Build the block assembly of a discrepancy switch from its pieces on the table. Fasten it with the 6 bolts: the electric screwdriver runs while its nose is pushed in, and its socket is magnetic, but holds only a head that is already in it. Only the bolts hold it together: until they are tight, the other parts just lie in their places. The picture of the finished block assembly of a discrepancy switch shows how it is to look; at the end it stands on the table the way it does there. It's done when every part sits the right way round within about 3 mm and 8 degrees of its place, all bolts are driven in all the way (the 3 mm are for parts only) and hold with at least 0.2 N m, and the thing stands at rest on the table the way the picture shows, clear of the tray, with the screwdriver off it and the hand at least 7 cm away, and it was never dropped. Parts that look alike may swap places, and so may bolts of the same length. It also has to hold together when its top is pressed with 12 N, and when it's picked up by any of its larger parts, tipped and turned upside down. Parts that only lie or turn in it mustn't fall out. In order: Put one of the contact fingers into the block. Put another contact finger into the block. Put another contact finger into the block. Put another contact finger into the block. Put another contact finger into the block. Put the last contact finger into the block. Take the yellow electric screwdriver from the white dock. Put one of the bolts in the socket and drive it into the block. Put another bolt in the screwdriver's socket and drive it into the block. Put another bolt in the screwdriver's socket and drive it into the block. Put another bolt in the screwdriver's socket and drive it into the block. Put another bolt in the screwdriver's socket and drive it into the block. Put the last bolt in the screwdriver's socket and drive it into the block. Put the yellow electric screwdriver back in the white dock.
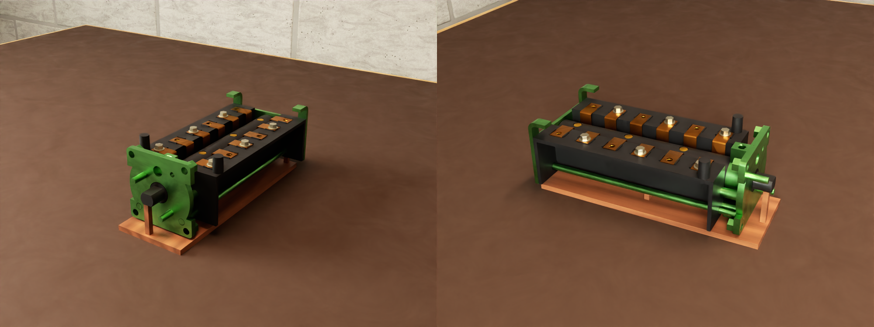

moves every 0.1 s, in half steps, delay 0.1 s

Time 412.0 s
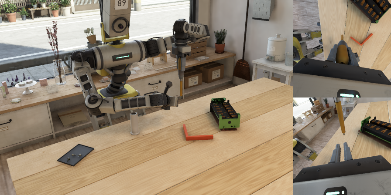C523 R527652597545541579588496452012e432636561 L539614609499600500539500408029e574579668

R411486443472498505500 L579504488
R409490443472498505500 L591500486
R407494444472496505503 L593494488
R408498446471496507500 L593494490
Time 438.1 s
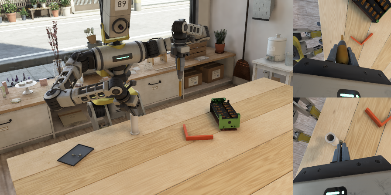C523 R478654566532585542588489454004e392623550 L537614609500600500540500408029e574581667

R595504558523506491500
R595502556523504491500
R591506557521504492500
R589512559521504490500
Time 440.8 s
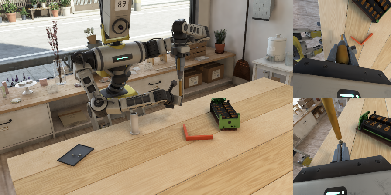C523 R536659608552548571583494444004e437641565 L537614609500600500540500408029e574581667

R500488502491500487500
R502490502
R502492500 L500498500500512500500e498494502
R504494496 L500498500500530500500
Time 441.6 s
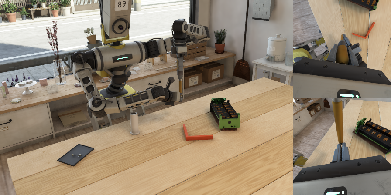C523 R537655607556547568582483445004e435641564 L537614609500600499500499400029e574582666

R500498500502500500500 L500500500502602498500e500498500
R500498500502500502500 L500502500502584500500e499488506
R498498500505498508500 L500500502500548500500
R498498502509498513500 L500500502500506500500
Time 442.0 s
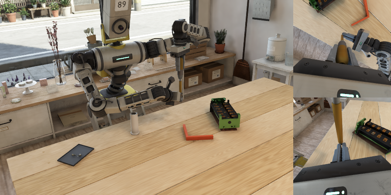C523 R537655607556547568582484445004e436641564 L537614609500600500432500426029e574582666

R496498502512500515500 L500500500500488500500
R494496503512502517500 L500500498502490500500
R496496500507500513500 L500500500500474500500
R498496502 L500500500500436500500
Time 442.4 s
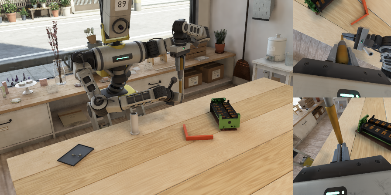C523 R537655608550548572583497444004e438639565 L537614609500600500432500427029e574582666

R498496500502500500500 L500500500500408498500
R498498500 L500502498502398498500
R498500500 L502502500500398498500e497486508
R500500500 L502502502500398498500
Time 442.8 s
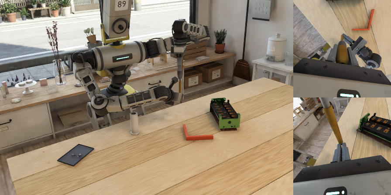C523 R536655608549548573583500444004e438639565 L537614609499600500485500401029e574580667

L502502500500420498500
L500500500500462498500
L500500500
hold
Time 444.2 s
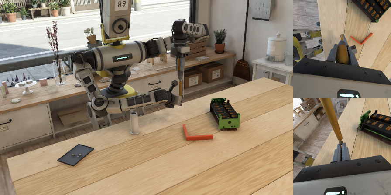C523 R536659608549547573583500444004e438641566 L537614609500600499539500408029e573579668

hold
hold
hold
R500500500
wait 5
R502496500495500494500
R504490498491500487500
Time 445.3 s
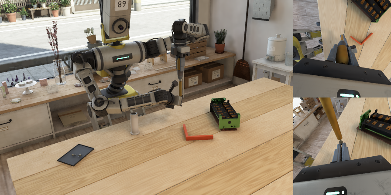C523 R537659608549547573583499444004e438641566 L537614609500600499539499408029e573578668

R504486496488500481500
R502486498488500481500
R498490500491500487500
R498492500
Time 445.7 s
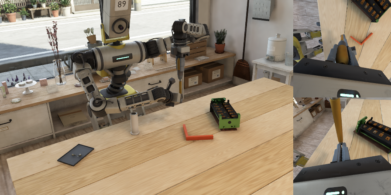C523 R537656608555547569582484445004e436641565 L537614609500600499539499408029e573578668

R500494500 L500498500500510500500
R504494498 L502500500502528500500
R506494497 L500500500502556500500
R504494498 L500502502500586500500
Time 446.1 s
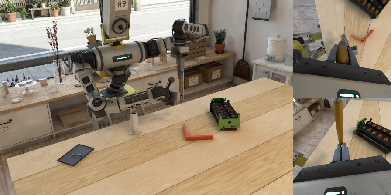C523 R537656608556547568582483445004e436641564 L537614609500600500530500405029e573579668

L498502502500604500500e502508498
R502494500 L498502504502610500500
L498502502502602500500
R500496498502500502500 L498502502502584502500
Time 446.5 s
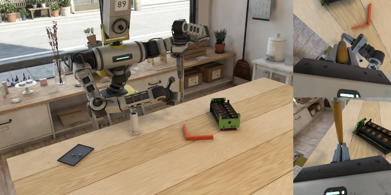C523 R538655607555548568582483446004e436640564 L537614609500600499460500408029e574581667

R498496500507500505500 L500504502502548502500
R496496500511502513500 L500502502502508502500
R496496502514502517500 L500502502502488502500
R496494500512500517500
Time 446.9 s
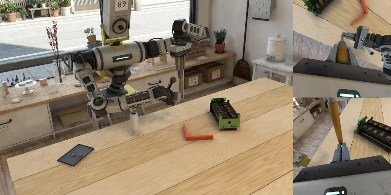C523 R537655608553548570583489445004e437640565 L537613609500600499429499430029e574582666

R496494500509500511500 L498504502502472500500
R498494502505500506500 L498504502502434500500e499488506
L498504502502406500500
R498500500 L500502502500396500500
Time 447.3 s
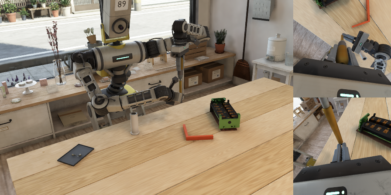C523 R537654608549548573583500444004e439638565 L537614609500600499457499410029e574581667

R498502500 L500502500500396500500
L500502500502398502500
L500502500502420500500
L500500500500462500500
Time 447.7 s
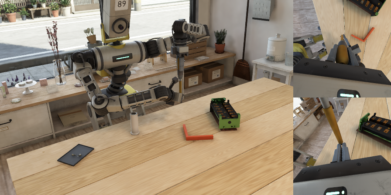C523 R537655608549548573583500444004e438638565 L537614609500600499531500405029e574579668

L500500502500490500500
hold
L500500500
hold
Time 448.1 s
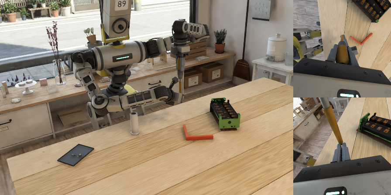C523 R537655608549548573583500444004e438638565 L537614609500600499540499408029e574579669

hold
R500502500
R500510500
R500518500
R498524500
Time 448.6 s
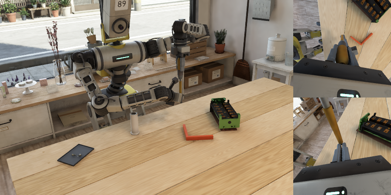C523 R537655608549547573583500444004e438639565 L537614609500600499540499408029e574579668

R498522500 L500494500502500500500
hold
hold
R500502500
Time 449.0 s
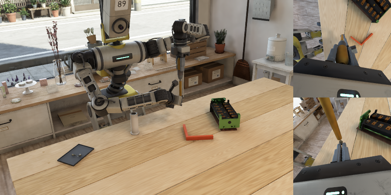C523 R537659608549548573583500444004e438640566 L537614609500600500540500408029e573579668

hold
hold
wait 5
R500498500500500498500
R502494500493500491500
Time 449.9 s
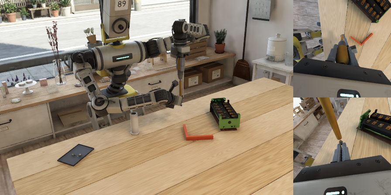C523 R537659608549548573583500444004e438640566 L537614609500600500540500408029e573579668

R504492500488500483500
R502490502488500481500
R500488500490500483500
R500490500493500491500
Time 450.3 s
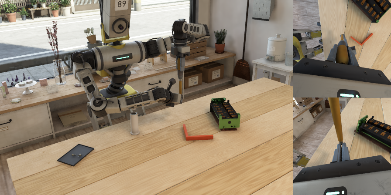C523 R537657608554547569582486445004e436641565 L537614609500600500540500408029e573579668

R500492500498500496500 L500500500500502500500
R502494498 L500498500500518500500
R504494498 L498498502500538500500e500498502
R504496498 L498498502500568500500
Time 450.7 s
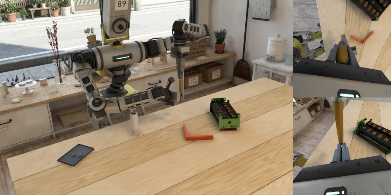C523 R537655608556547568582483445004e435641565 L537614609500600500531500405029e574579668

L498500502500596500500
L498502500500610502500
L498502500502610502500
L498500500502594502500e502506496
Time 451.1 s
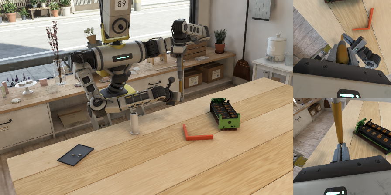C523 R538655608556547568582483445004e436640565 L537614609501600499461500408029e574581667

R500496500502500504500 L498500500500572502500
R498496500507500509500 L498500500500532502500
R496498502512500515500 L500502500500494502500
R496496502512500517500 L500502500500486502500
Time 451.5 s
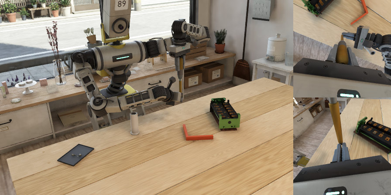C523 R537655608554548569582487445004e437640565 L537614609501600499428500431029e574582666

R496496502510500517500 L500500500500488502500
R496498502507500509500 L498498500500460502500
L498500500500422500500
L500500498500402500500
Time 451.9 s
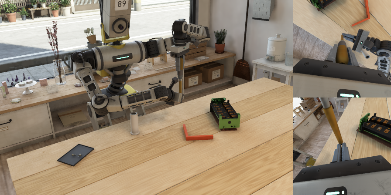C523 R537655608549548573583500445004e438638565 L537614609500600500441500419029e574582667

R500500500 L500498498500398500500e497486506
R498502500 L500498498500398500500
R498502502 L500498498500404500500
L500498500500436500500
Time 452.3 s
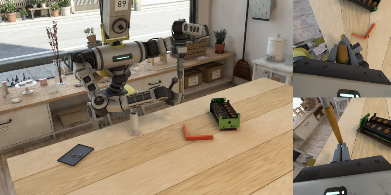C523 R536655608549547573583500445004e438639565 L537614609500600500521500402029e574579667

hold
R500502500 L500498500
hold
hold
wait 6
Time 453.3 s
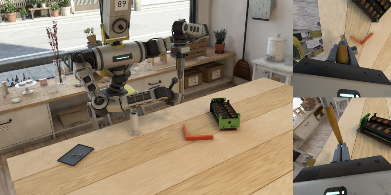C523 R537655608549547573583500445004e438639565 L537614609500600500539500408029e573579668

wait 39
R500502500500500502515
R500502500500500502508
R500500500
R491502487
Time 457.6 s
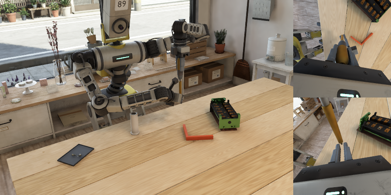C523 R537656608549548573583501445012e438639565 L537614609500600500539500408029e573579668

R481504470
R469496457496502504500
R459484452493504511500 L502500500
R440476444492504515500 L519502492
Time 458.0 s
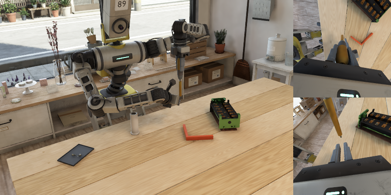C523 R531655601548550572583502444012e435638563 L537614609500600500539500408029e573579668

R425478438492504519503 L542506483500498500500
R417482436490504521500 L567502473
R415486441490506521496 L587496465
R414488445490506521500 L592492462e499500492
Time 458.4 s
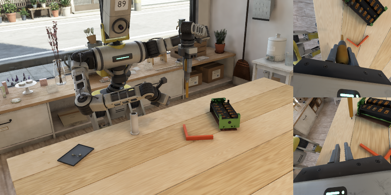C523 R515651588543561566580509440015e423632554 L548615604500600500540500408029e574580668

R412492447488506521497 L594490460
R410494447488506521500 L596490462
R409496443488506521500 L597496464
R411498441490506519500 L592508462
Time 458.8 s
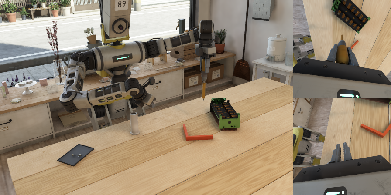C523 R496649577536573558574515435010e408625549 L569613596499600500540501408029e574581665

R413502441488508519500 L584522459
R411504443488508519500 L563542467
R410506445488508519500 L540556480
R410506445488508519500 L519550490
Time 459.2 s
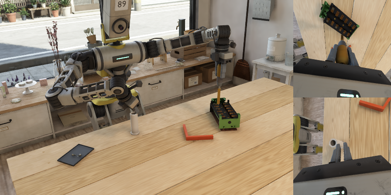C523 R479649566529581551568519430010e393620549 L584619589499600500540501408029e573583658

R409508443486508520503 L508536495
R408506446486508520500 L500518498
R406506450486510518496 L498506500
R406510448486510518500
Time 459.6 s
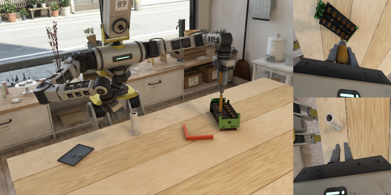C523 R459651554520589541561521423013e380615551 L586627587500600500540500408029e574586657

R406516448484510518500
R408520446484512518500
R410524445484512518500
R410530447484512518500
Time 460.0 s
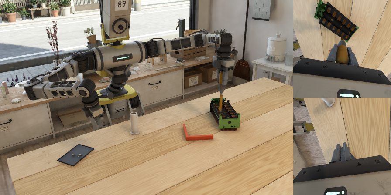C523 R438654542511595529551519416008e367612557 L586628588500600500540500408029e574586657

R410536451484512518500
R417546455482512516500
R425556458482510516500
R442562468483510514500
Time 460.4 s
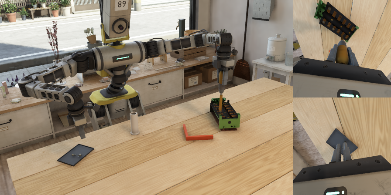C523 R419662531501599516541514410008e359610562 L586627588500600500540500408029e574586657

R462564482487508509500
R481554494492504505500
R494538501
R502520502
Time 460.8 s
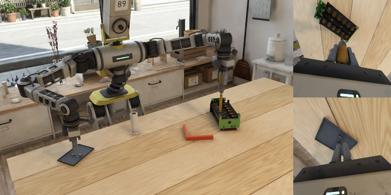C523 R410676527494600507535509407008e355612565 L586627588500600500540500408029e574586657

hold
R500500502
hold
R500500500
